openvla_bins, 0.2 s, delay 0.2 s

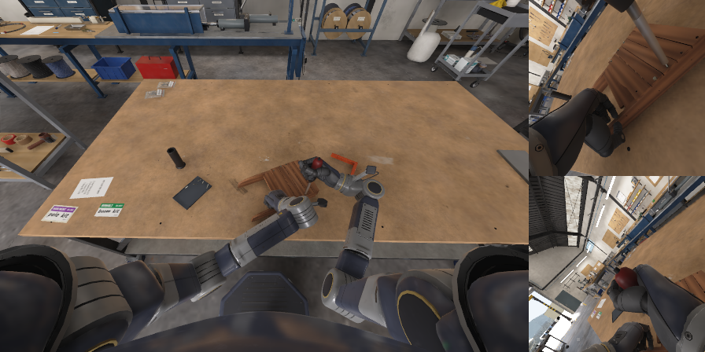R 105 -14 573, -97 18 -16, -23 -84 50, 0, tips 35 65 102, 20 39 68, 5 37 68, -10 32 63, -22 31 60. L 46 131 700, -17 61 78, 30 78 -55, 1, tips 18 -35 106, 18 -59 108, 6 -43 74, -10 -40 66, -21 -39 60. Base. Head 0 55. Camera 699, 0 -57 -82

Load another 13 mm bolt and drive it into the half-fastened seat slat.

128 129 129 128 128 128 0 128 128 128 129 128 128 129 128 128 128 128 128 128 128 128 128 128 128 128 128 128 2 128 128 128 128 128 128 128 128 128 128 128 128 128 128 128 128 128 128 128 128
